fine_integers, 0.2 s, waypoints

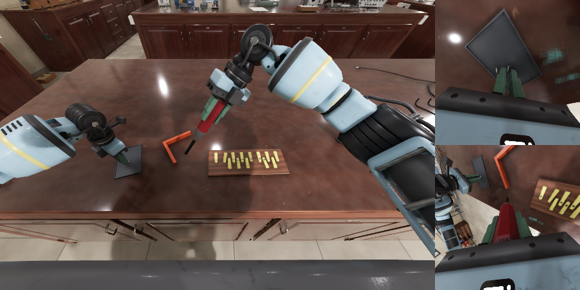R 551 20 221, -22 55 -81, 31 -75 -59, 33. L 528 365 30, 0 0 -100, -52 -85 0, 9. Base. Head 0 50. Camera 205 0 506, 64 0 -77, 0 -100 0
55097,2009,22118,-24725,-4849,1530,3325,52760,36457,2994,-30231,8461,42,936,0,0,0,-24,8727

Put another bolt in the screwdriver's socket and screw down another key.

55138,1998,22282,-24776,-4846,1535,0,52485,36473,2044,-30333,8088,46,968,8,38,1,-139,8707
